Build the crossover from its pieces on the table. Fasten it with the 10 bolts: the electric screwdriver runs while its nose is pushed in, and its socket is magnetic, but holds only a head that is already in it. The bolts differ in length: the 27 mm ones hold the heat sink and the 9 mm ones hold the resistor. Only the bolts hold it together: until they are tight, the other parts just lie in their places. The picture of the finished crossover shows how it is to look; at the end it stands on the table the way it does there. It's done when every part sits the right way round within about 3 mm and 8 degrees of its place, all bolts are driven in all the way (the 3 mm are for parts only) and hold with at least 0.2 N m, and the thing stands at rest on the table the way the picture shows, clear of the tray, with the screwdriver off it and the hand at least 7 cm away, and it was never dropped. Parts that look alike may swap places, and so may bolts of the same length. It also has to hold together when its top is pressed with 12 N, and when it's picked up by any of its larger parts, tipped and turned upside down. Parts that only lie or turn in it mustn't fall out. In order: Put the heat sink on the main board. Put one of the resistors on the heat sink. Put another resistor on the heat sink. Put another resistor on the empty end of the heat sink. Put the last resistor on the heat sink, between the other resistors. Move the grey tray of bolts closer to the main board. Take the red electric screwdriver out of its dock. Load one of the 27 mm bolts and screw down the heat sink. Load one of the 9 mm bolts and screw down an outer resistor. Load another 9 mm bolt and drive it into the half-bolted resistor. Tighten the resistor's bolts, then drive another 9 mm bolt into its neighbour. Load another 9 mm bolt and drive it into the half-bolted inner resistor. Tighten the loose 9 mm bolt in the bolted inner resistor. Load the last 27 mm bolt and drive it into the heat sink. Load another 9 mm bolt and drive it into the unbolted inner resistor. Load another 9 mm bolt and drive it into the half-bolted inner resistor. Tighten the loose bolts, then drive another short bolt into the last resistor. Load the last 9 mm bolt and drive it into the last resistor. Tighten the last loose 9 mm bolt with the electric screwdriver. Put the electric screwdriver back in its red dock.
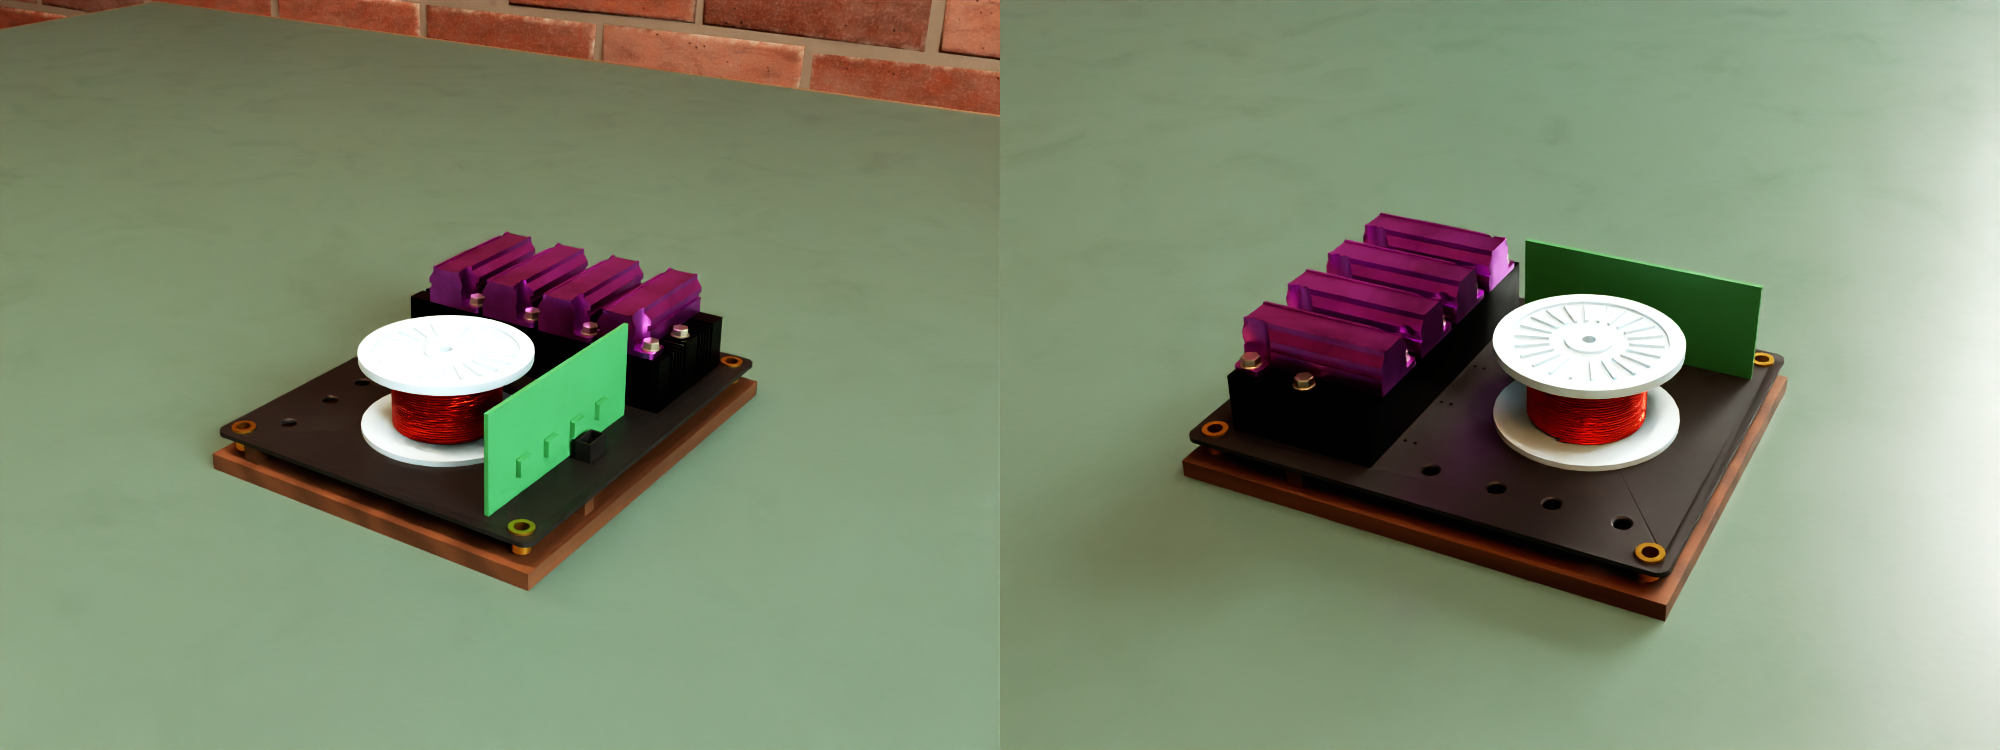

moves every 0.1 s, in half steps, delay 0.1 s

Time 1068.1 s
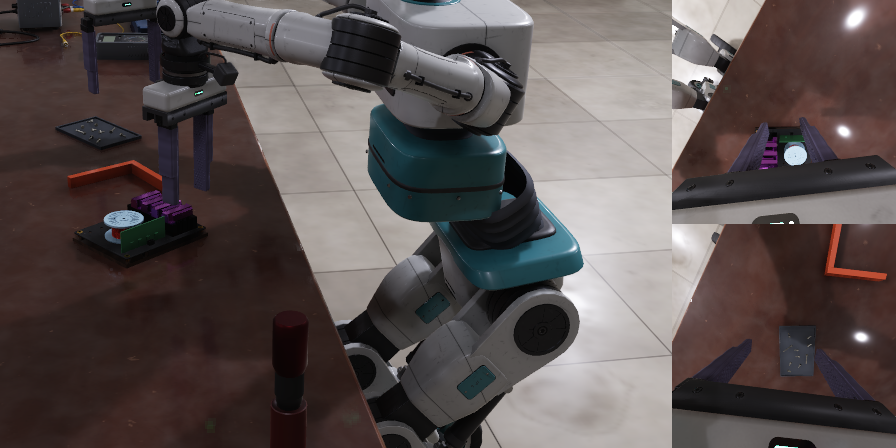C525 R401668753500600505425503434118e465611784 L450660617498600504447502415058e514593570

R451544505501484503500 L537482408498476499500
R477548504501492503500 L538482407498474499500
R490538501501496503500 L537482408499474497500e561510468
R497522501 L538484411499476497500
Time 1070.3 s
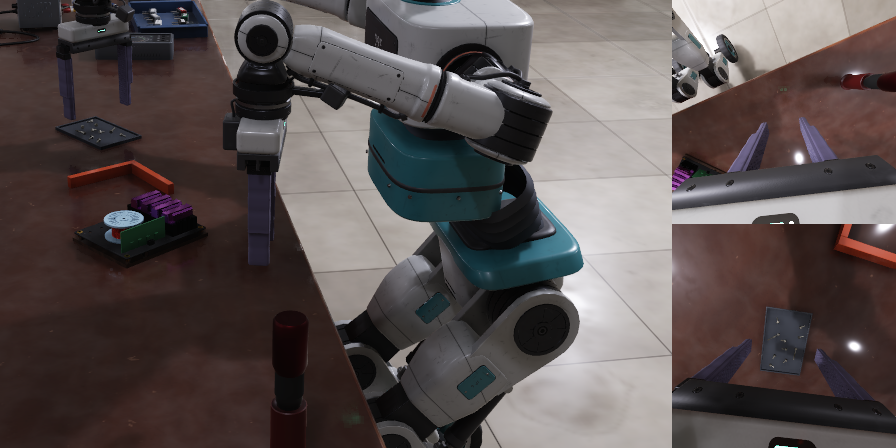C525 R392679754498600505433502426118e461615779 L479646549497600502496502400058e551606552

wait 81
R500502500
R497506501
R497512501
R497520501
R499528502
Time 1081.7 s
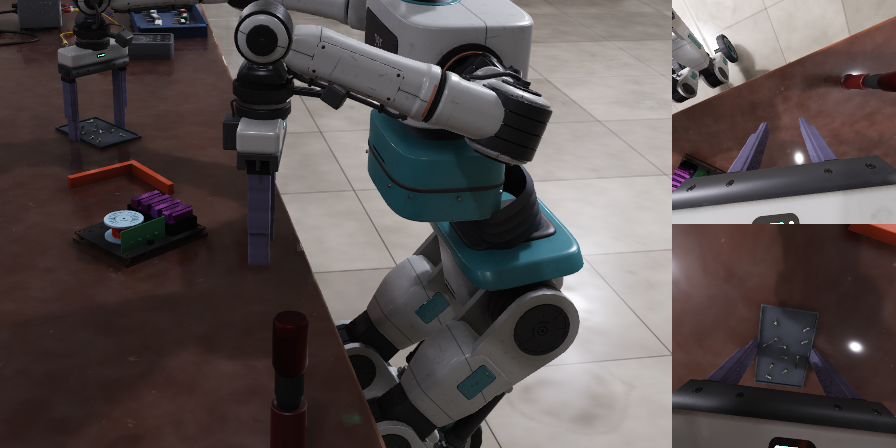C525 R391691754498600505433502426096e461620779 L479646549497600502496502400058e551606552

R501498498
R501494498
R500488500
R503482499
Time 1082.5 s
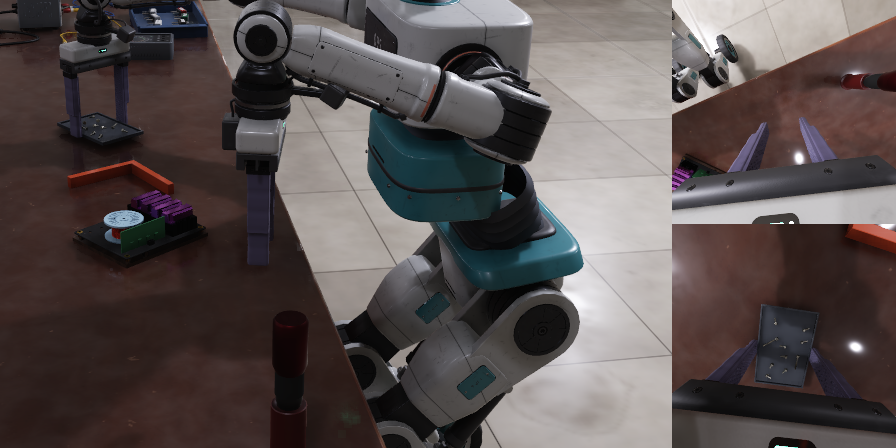C525 R393688754498600505433503426096e462619780 L479646549498600502496502400058e551606552

R547490489
R553492486
R556492485e525492537 L501500498500498500500
R557492488
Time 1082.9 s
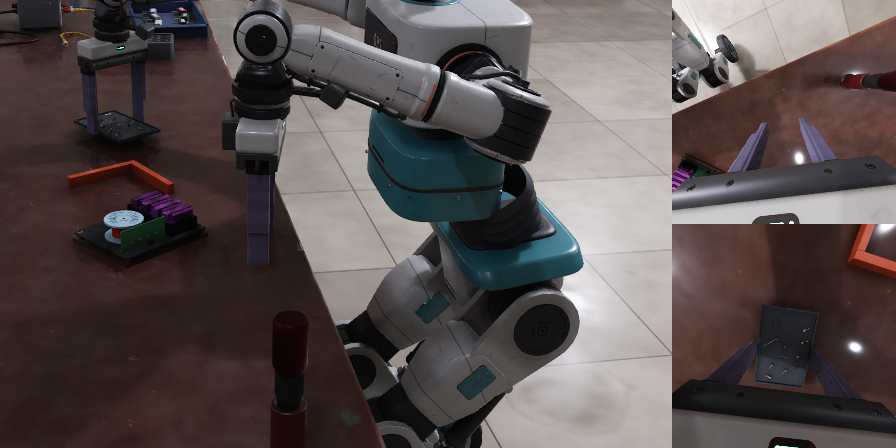C525 R402687751498600505433502426096e467618789 L479646549498600502496502400058e551606552

R559492489
R557492488
R558492486
R558494486
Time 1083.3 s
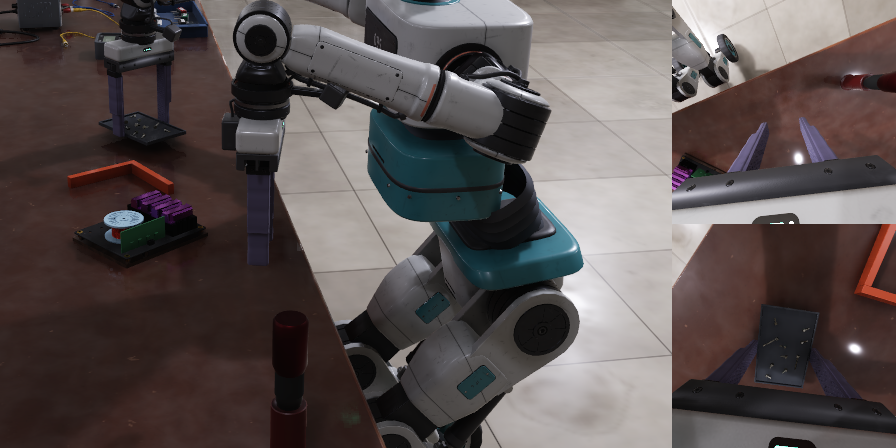C525 R416686748497600505433502426096e474617798 L479646549498600502497502400058e551606552

R555494487
R551496487
R543500489
R532504492
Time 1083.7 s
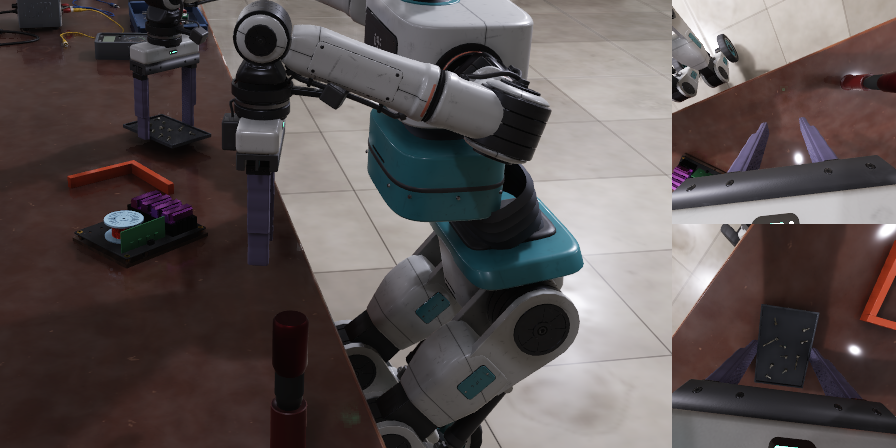C525 R428686746497600505433502426096e478618802 L479646549498600502497502400058e551606552

R517506494
R509508496
R504508497e500496500
R503506499
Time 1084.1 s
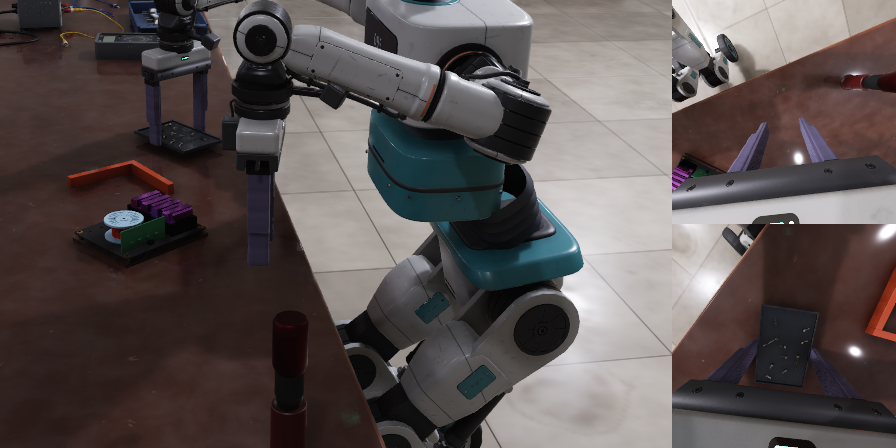C525 R431689745498600505433502426096e479619803 L479646549498600502497502400058e551606552

R500502500 L502502501
R502502501
hold
R500496500
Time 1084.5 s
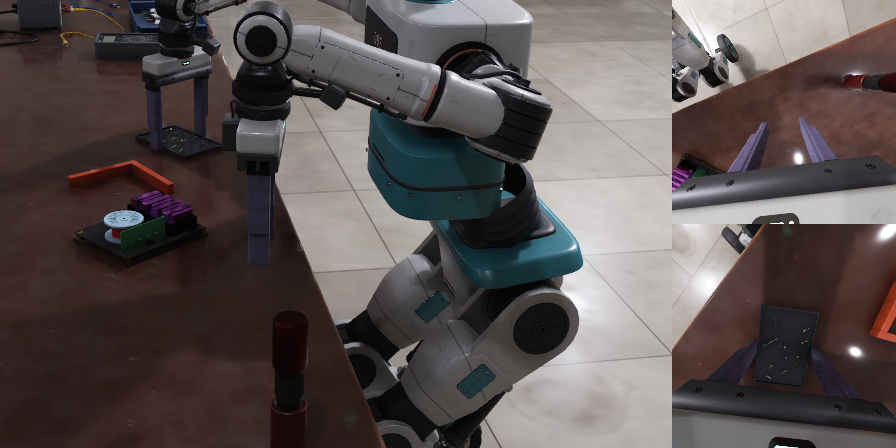C525 R432691745498600505433502426096e479619803 L479647549498600502497502400058e551606552

hold
hold
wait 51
R500494500500500500514
R500500500
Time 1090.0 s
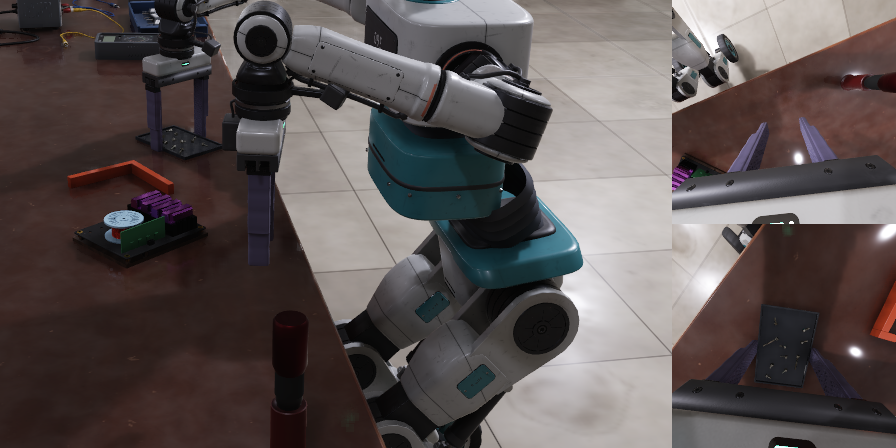C525 R432691745498600505433502426096e478619803 L479647549498600502497502400058e551606552

hold
hold
R502502501
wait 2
R502498501
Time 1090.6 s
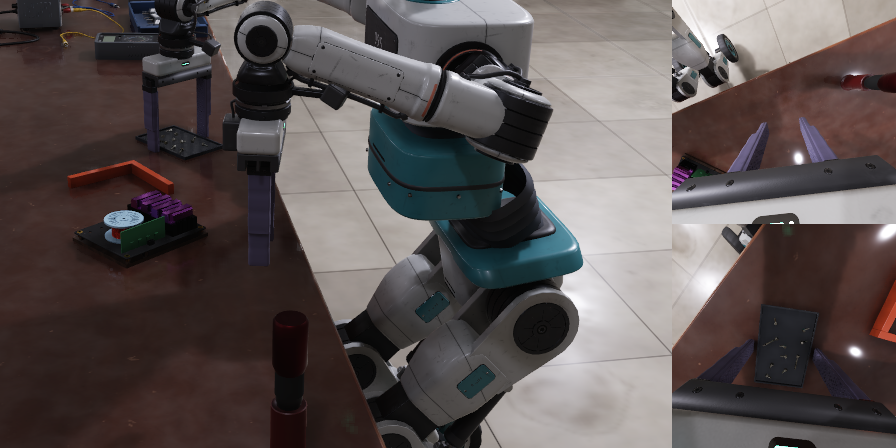C525 R432691745498600505433502426110e478619803 L479647549498600502497502400058e551606552

R500492500
R501478498
R501466498
R500460500
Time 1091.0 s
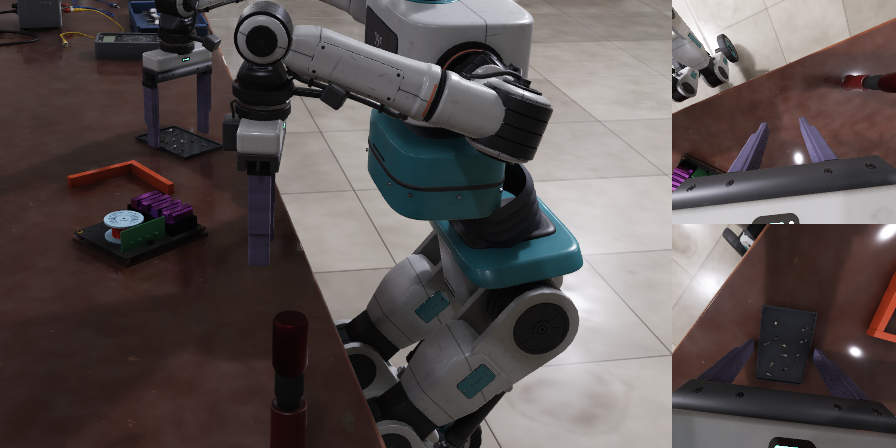C525 R432688744498600505433502426110e479618803 L479647549498600502497502400058e551606552

R499458502
R500466500
R498478499
R498488499
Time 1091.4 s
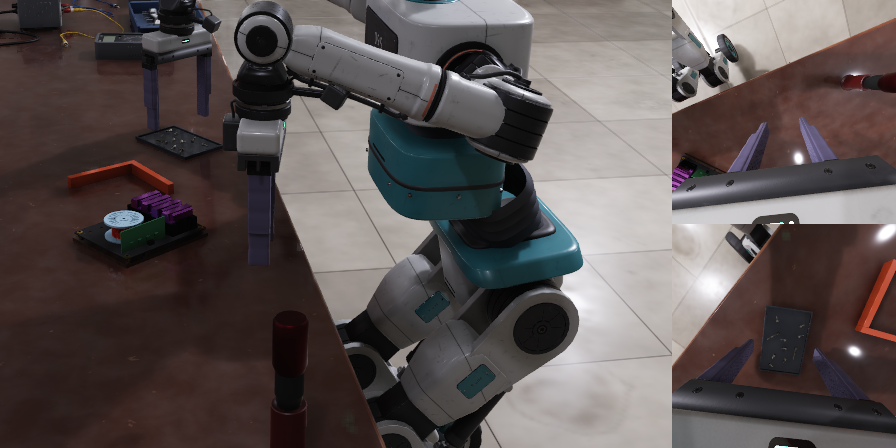C525 R432680744498600505433502426110e479616803 L479647549498600502497502400058e551606552

hold
hold
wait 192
L498500499500500500526
L500498491500502500500
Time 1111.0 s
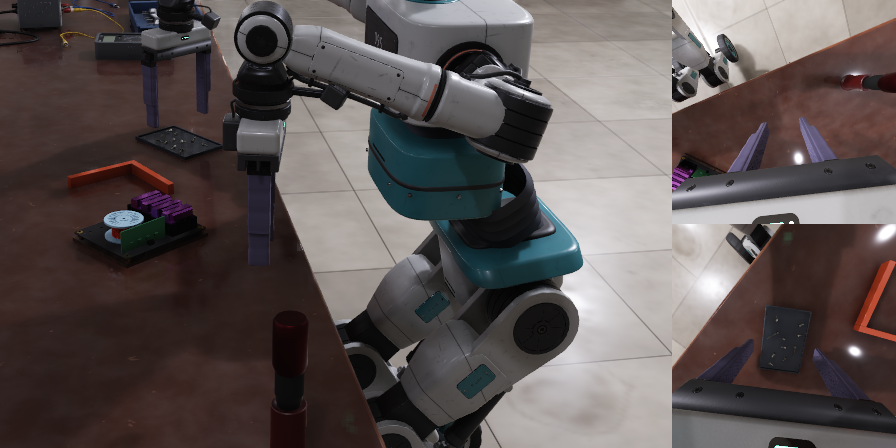C525 R432679744498600505433502426110e479615803 L479647549498600502497502400058e551606552

L502496483498504499500
L505492466497508496500
L503486449494514494500
L505476429491524491500
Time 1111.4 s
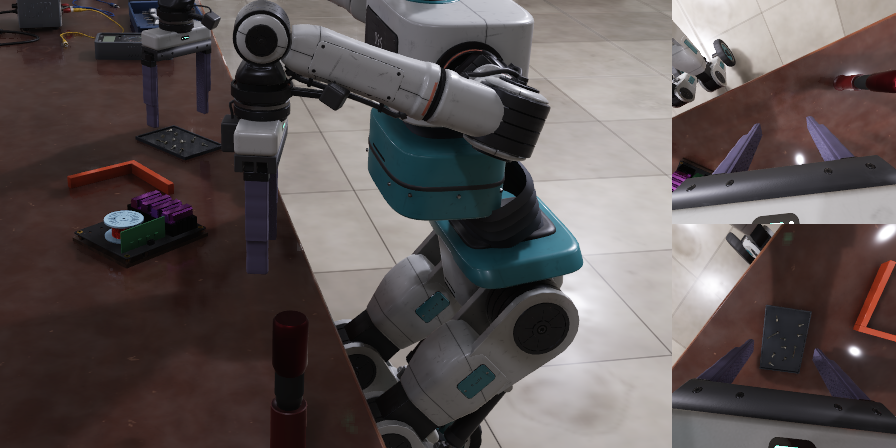C525 R432679744498600505433502426110e479615803 L480645543499600501493501400084e550605552

L507468417487534486500
L510464412486542481500
L511464410484548475500
L511470406483552472500e448464524
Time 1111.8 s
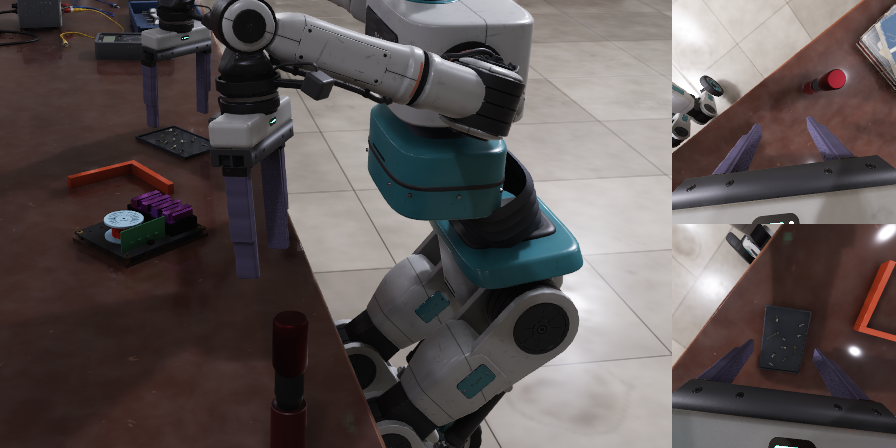C525 R432679744498600505433502426110e479615803 L482637523512599489460495408084e540599556

L513478402485554469500
L518498405487550470500
L522526414490542472500
L520542438494526483500
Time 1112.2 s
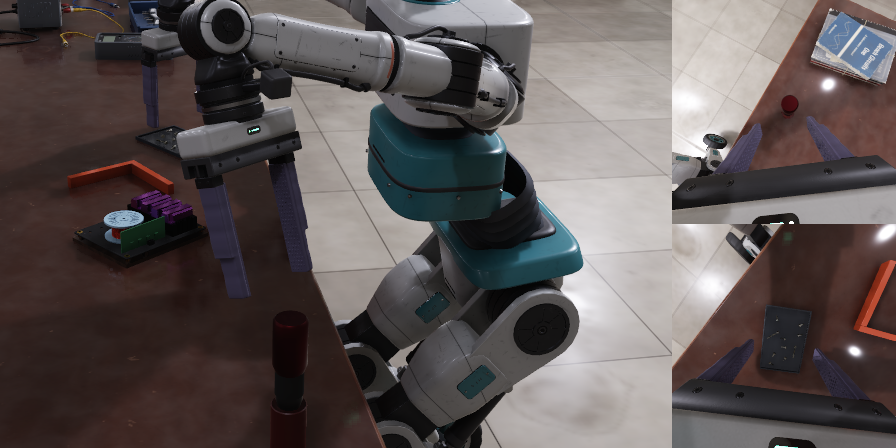C525 R432679745498600505433502426110e479616803 L485636506525594476432500427084e532595559

L515546465
L511538483
L508524490
L505512496
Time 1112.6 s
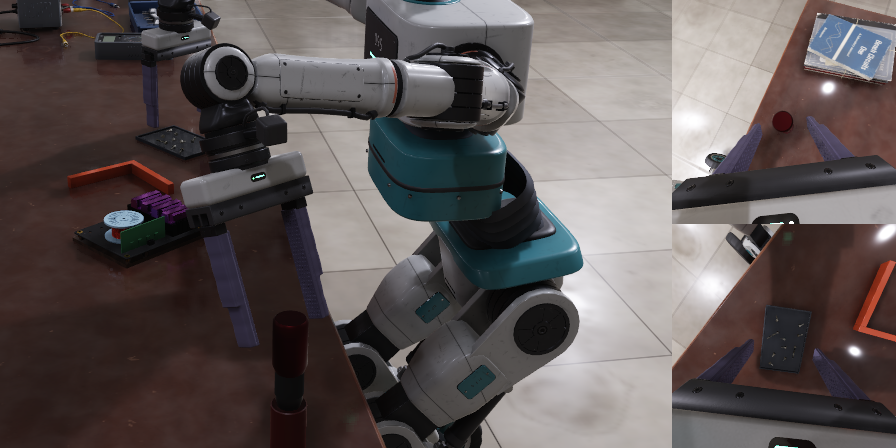C525 R432679744498600505433502426110e479616803 L488645499528592472427502432084e532600558

hold
hold
hold
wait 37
L501506498
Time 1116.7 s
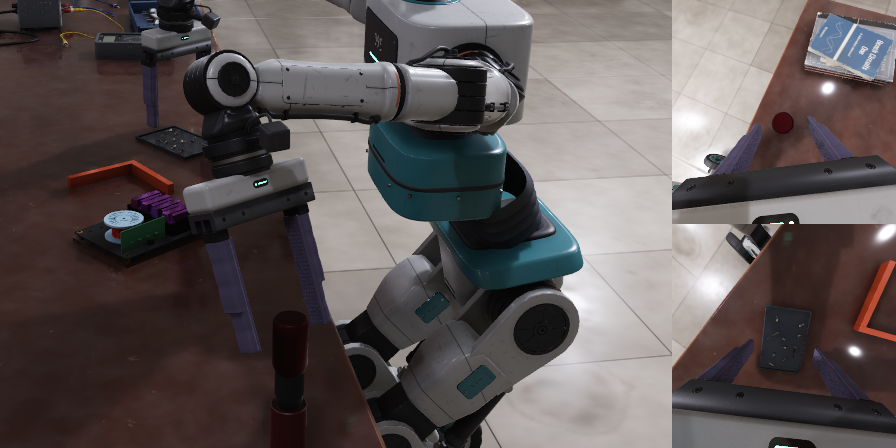C525 R432679744498600505433502426110e479616803 L488646498528592472427502432084e533600557

L502512496500500500473
L506520494
L509528491
L512534491
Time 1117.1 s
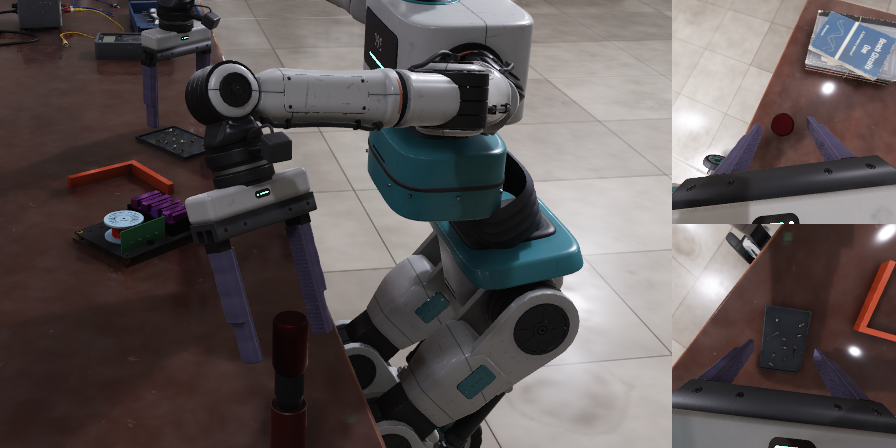C525 R432679744498600505433502426110e479616803 L490650497528592472427502432078e535602556

L510536490
L510532490
L507524492
L506514494
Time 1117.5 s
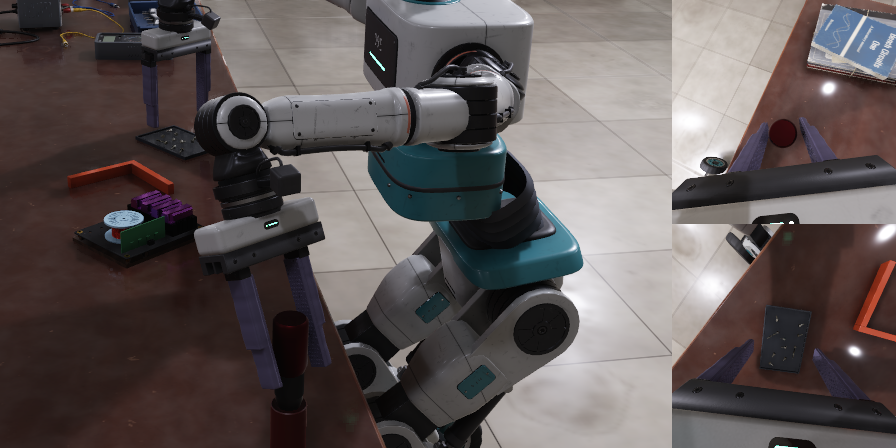C525 R432679744498600505433502426110e479616803 L492657495528592472427502432057e537605554

L502508496
hold
L500500500
L500500500500500500469
hold
L500500500
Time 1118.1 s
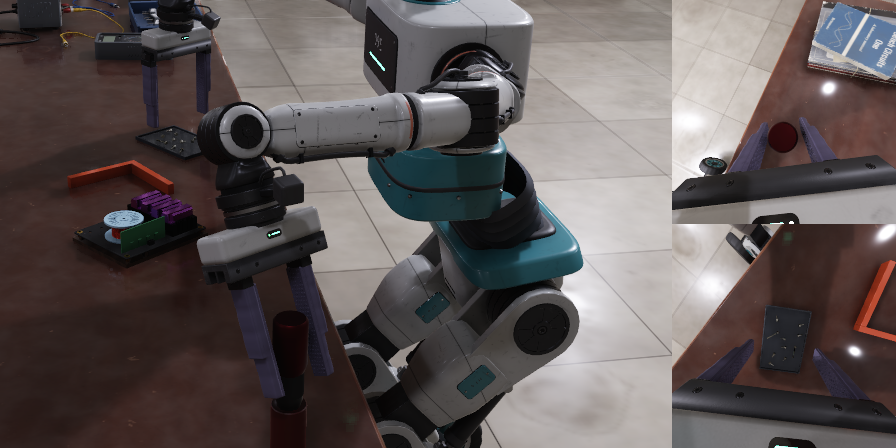C525 R432679744498600505433502426110e479616803 L492658495528592472427502432057e537606554

hold
hold
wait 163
R500500500500500500460
R493500501502500501460 L500492500
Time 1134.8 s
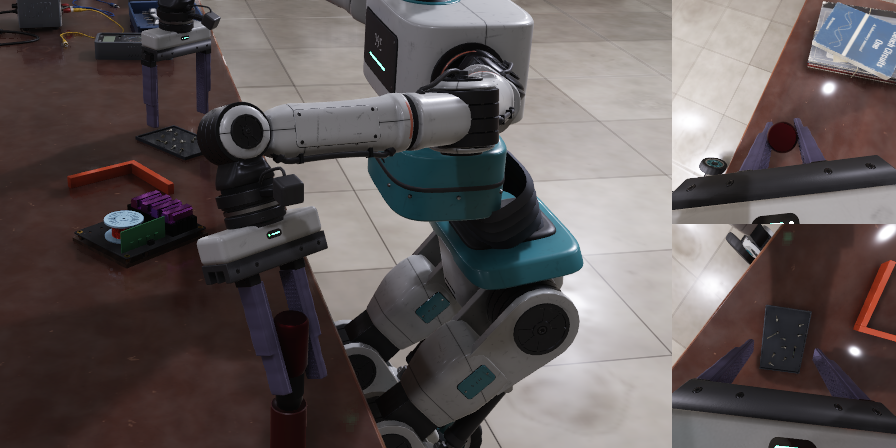C525 R432679744498600505433502426110e479616803 L492658495528592472427502432038e537606554

R480502498503500504460 L500480500
R468508496504502505500 L498458499
R459516496507502508460 L497436501
R467524498505500507460e484496484 L499416502
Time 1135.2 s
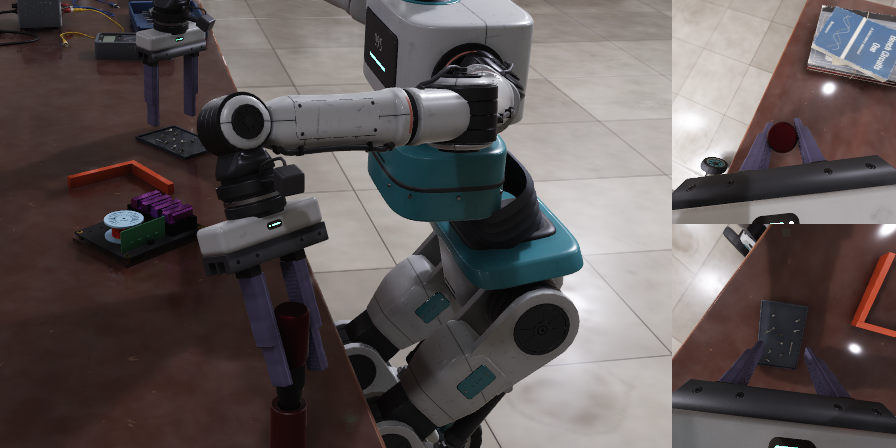C525 R428680744496600507432502427070e476615800 L492654494528592472427502432038e537604555

R486526497503500504460 L500400500
R498518499501500503460 L496400516500506500500
R500508500500500500465 L490412538501514498500
L483434564503518499500
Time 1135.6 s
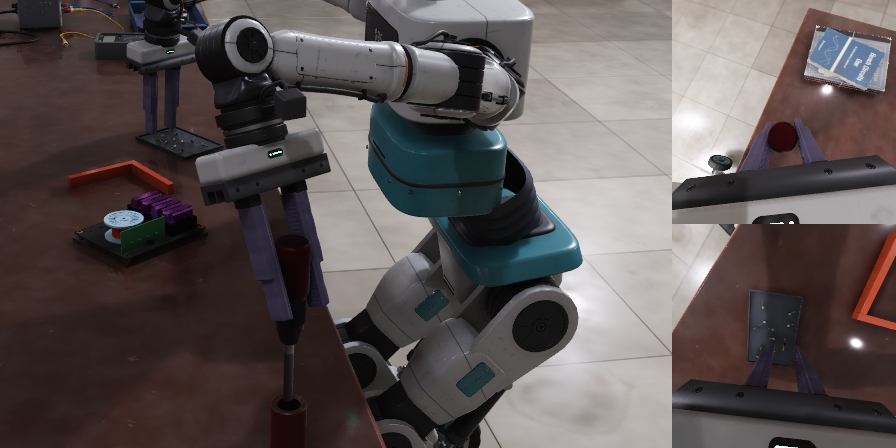C525 R423685743493599510432502427030e474615798 L492634496527592472425502433038e532595558

L477462588504522502500
R500500500 L473478599505522503500e537488500
L472482605506522501500e526474510
L470486609506522501500e518470512
